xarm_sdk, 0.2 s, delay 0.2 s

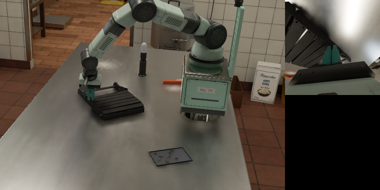R 517 73 59, 3 -30 -95, 99 11 0, 6. Camera 143 1740 874, 7 -90 -42, -99 -11 6
arm.set_servo_cartesian([516.9, 73.1, 59.1, -179.8, 17.8, 96.3])
arm.set_gripper_position(57)

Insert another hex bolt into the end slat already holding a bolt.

arm.set_servo_cartesian([516.9, 73.1, 59.2, -179.8, 17.8, 96.3])
arm.set_gripper_position(102)
